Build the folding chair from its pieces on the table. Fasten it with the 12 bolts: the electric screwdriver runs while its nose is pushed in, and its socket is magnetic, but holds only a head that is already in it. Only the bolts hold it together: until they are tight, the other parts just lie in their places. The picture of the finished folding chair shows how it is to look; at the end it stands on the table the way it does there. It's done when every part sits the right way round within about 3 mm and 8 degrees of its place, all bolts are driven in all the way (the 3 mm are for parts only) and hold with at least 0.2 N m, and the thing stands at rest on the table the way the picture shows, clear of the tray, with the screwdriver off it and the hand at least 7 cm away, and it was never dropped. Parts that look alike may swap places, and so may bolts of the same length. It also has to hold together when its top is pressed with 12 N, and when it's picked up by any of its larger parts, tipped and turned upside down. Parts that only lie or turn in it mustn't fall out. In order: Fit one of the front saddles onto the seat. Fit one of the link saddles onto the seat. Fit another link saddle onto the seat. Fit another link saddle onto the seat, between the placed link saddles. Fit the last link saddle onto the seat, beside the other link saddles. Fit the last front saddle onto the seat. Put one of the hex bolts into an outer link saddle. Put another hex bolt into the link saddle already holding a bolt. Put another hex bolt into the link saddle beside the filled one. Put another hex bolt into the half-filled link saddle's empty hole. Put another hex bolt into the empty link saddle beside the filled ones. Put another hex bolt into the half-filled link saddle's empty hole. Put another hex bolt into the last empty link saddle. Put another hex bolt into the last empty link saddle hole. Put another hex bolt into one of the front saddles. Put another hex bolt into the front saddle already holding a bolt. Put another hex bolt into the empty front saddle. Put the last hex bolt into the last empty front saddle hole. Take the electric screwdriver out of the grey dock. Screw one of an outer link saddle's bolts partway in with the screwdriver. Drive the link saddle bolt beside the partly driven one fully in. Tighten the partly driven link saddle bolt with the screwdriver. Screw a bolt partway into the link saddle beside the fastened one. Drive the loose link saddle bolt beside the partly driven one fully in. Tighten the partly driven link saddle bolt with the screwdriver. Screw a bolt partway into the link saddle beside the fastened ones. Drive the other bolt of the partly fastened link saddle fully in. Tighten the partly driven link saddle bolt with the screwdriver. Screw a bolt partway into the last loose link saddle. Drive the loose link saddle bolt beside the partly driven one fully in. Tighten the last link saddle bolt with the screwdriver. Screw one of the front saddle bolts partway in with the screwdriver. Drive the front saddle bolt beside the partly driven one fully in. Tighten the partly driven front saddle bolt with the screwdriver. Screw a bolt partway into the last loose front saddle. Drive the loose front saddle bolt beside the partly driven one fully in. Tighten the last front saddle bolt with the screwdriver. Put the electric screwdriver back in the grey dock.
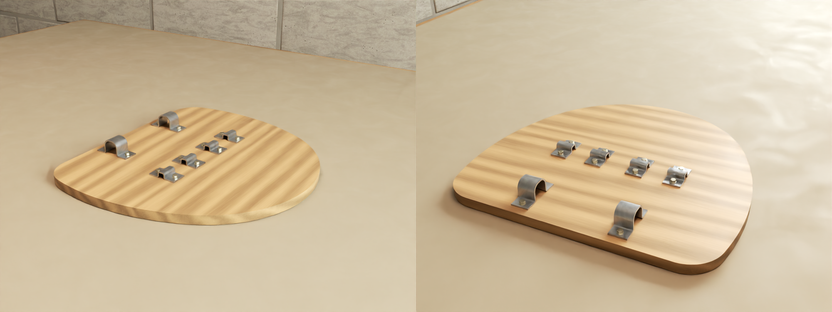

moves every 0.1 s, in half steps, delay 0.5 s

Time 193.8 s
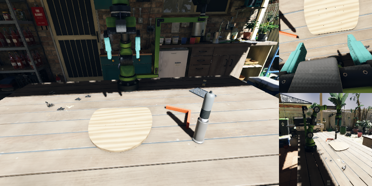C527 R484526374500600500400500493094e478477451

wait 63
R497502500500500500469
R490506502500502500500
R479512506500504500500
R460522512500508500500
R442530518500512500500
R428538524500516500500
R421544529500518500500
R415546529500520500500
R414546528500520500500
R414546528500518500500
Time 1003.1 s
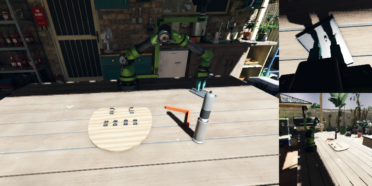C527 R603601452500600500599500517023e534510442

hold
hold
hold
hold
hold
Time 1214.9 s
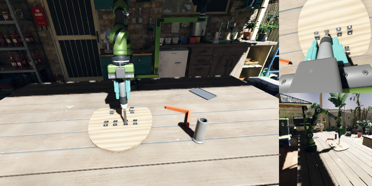C527 R481564364501599484400500495032e477479445

hold
hold
hold
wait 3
R499506502
R497508500
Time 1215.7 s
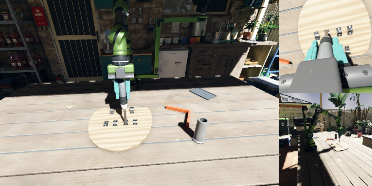C527 R481564364501599484400500495032e477479445

R497510500e507502498
hold
R501506498
R503506500
R504506501
R503506503
R500506503
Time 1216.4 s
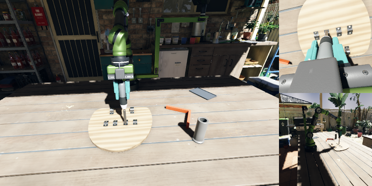C527 R481565364501599484400500495032e477479445

R499506502
hold
R498504499
R501502498
R501500498
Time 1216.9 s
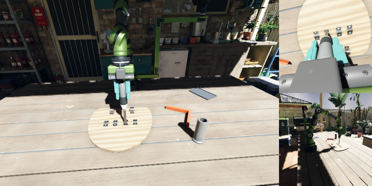C527 R481565364500599484400500495032e478479446

hold
hold
hold
hold
hold
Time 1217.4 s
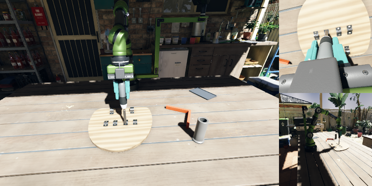C527 R481564364501599484400500495032e477479445

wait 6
R502502501
R497502513490500496500
R492502525480500493500
R488504532474502490500
R488506532474500490500
R491508532477500490500
R492508530478500491500
R496510520486500495500
R499510507
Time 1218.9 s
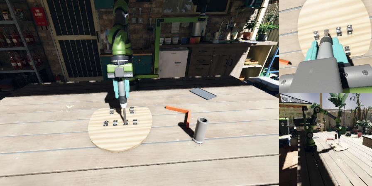C527 R479565369505596472400504495032e476475455

hold
R501506498
R501504498
hold
R508500488510500504500
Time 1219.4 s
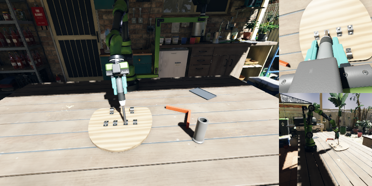C527 R477566375510590457401508494032e476473465

R511494475520498507500
R512494468525498508500
R511494467525500508500
R511496467525502508500
R511498467522502509500
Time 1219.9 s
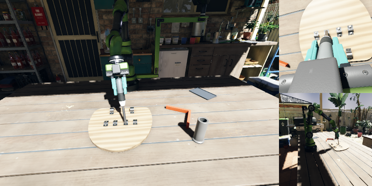C527 R478566374509591459400508495032e476473464

R507498477514500505500
hold
hold
R501498498
hold
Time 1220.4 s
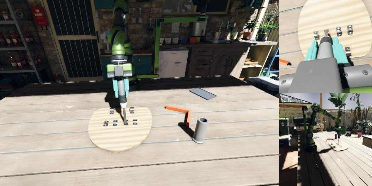C527 R481565365501598481400501496032e477478447

hold
hold
hold
hold
hold
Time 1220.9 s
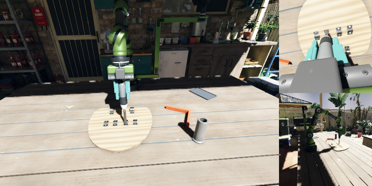C527 R481565364501599484400500495032e477479445

hold
hold
R500500500
R500504500
R500506500
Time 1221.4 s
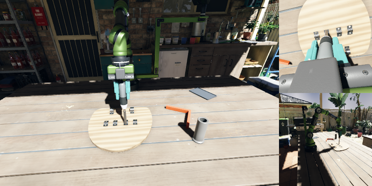C527 R481565364501599484400500495032e477479445

R500508500
hold
hold
hold
hold
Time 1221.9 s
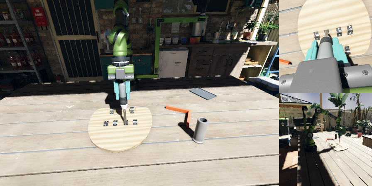C527 R481565364501599484400500495032e477479445

hold
hold
hold
hold
R500504500
R502502501
R502500501
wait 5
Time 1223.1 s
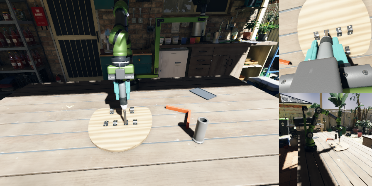C527 R481565364501599484400500495032e477479445

R500504500
R499504502
R499506502
R499508502
R500508500
R500508500
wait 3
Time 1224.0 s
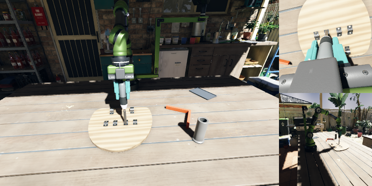C527 R481565364501599483400500495032e477479446

hold
hold
hold
R500504500
R500500500
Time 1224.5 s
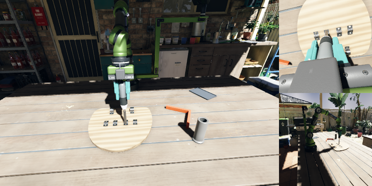C527 R481565364501599483400500495032e477479445

R500498500
hold
hold
hold
hold
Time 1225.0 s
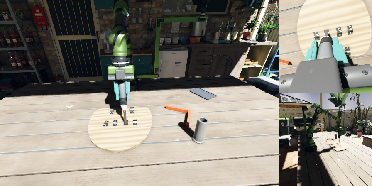C527 R481565364501599483400500495032e477479445

hold
R502500501500498500500
R502500501500494500500
R502498501500492500500
R500496500500494500500
R500492500500494500500
R500488500501494498500
R500480500
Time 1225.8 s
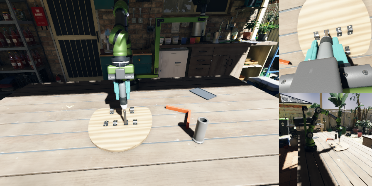C527 R481565364501599483400500493032e477478446

R500480500
R500486500
hold
R500496500
hold
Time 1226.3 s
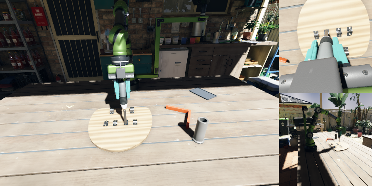C527 R481563365502599484401500488032e477478446

hold
hold
R499500507500502500500
R498500517499506502500
R499502526499508502500
R500504530502510501500
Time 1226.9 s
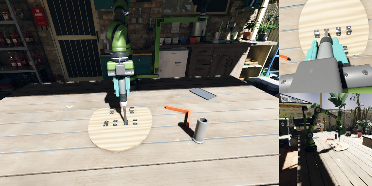C527 R481561365502599484401500488032e477478447

R499504523
R499506510500504500500
R500504503
hold
hold
hold
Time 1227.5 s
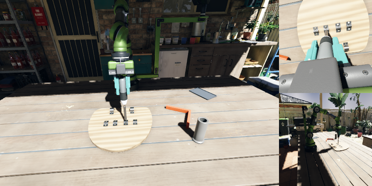C527 R481562370500599484400499495032e477476452

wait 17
R498502499
R500508497
R498508499
R500504500
R500504500
hold
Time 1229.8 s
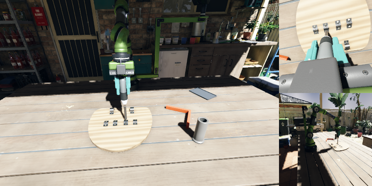C527 R481563371500599483400499496032e477476452

hold
R500502500
hold
hold
hold
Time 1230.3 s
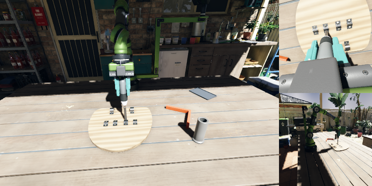C527 R481564370500599483400500496032e477477451

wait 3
R500506500
R500508503
R500510503
hold
R499508502
hold
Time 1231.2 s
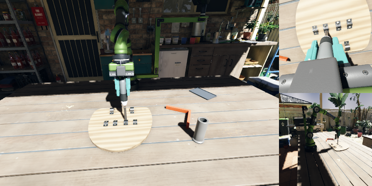C527 R481564370500599483400499496032e477477451

R500508500
R500506497
R498506496
R500506497
R501506498
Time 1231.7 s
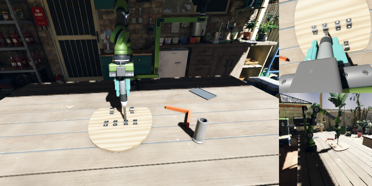C527 R481565371500599484400499496032e477477451

hold
R500502500
R498498499
hold
hold
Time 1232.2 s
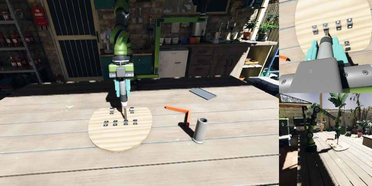C527 R481565370500599484400500496032e477477450

hold
hold
hold
hold
hold
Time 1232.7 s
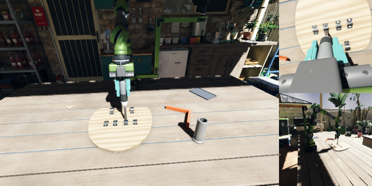C527 R481565371501599484400500496032e477477451

R500502500
R500504500
R502506501
hold
R500506500
R500508500
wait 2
R500508500
hold
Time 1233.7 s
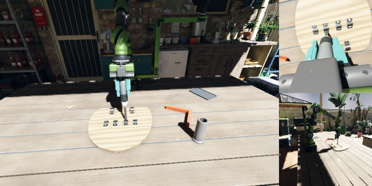C527 R481565371500599483400499496032e477477451

hold
R500508500
R500508500500500500500
hold
R499508502
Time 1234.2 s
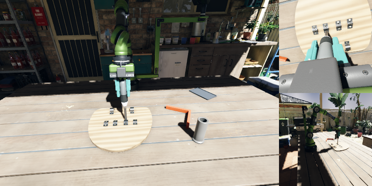C527 R481566371500599483400499495032e477477451

hold
R500508500
R500508500
hold
hold
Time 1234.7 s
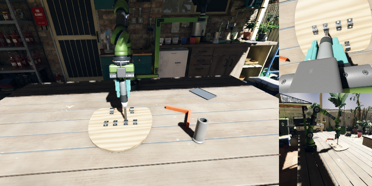C527 R481566371500599484400500495032e477477451

R499508502
hold
R500508500
hold
hold
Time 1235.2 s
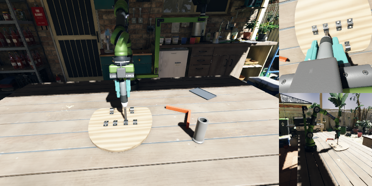C527 R481566371500599484400500495032e477477450

R499508502
hold
R500508500
hold
R500508500
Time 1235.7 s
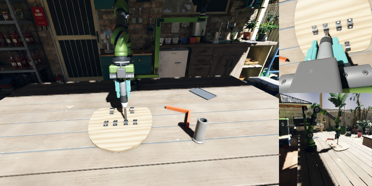C527 R481566371500599484400500495032e477477450

hold
hold
hold
hold
hold
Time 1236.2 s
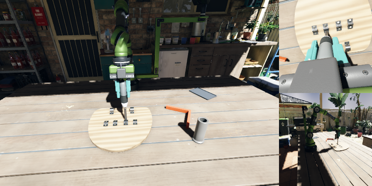C527 R481567371500599484400500495032e477477450

R499510502
hold
hold
hold
hold
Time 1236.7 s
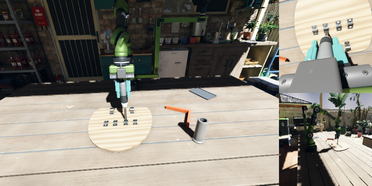C527 R481567371500599484400500495032e477477450

hold
hold
hold
R502506501500498500500
R502502501500496500500
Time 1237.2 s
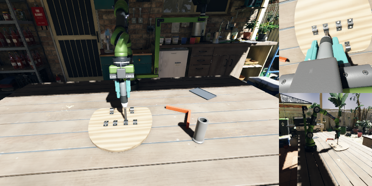C527 R481567371500599484400500495032e477477450

R502498501500494500500
R500494503500494500500
R500492503500494500500
R500488500500494500500
R500482500
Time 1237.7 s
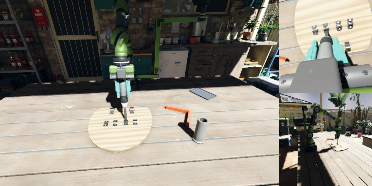C527 R481566371501599484400499493032e477477450

R500480500
R500482500500498500500
hold
hold
hold
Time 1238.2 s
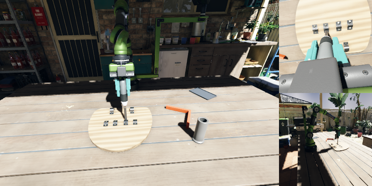C527 R481564371501599483401499489032e477476452

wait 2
R501498496500502500500
R501500487500504500500
R501500477500506500500
R502502467500510500500
R501502469500510500500
R500504482
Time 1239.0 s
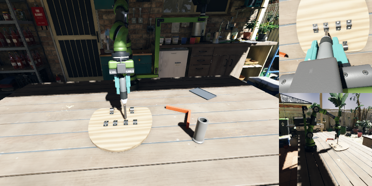C527 R481562371501599483401499488032e477476452

R500504494
hold
hold
hold
hold
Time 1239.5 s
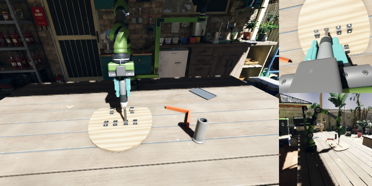C527 R481563364500599484400499495032e477478446

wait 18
R500502500
R499506502
R499506502501500498500
R500504500
R500504500
hold
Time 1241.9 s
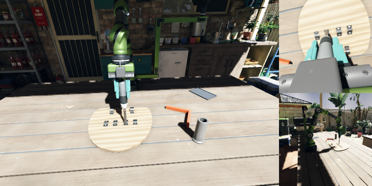C527 R481564364500599483400500495032e477479446

R503502500
hold
R503500503
R500500503
R500500503
